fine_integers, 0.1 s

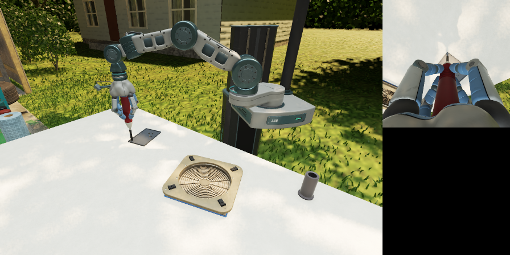R -6 -638 145, 3 3 -100, -73 68 0, 27, tips 0 -21 156, 24 0 156, 0 25 156, -23 0 157. Base. Camera 879 -498 523, -87 15 -47, 17 98 0
-568,-63795,14521,-12345,28446,205,2696,0,-2053,15620,2367,0,15607,0,2543,15599,-2279,0,15706,0,0,0

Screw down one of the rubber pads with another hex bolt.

-573,-63789,14601,-12352,28445,187,1220,100,143,14416,-1534,-300,13006,400,-969,13484,1621,-300,13007,-3,-8,-1
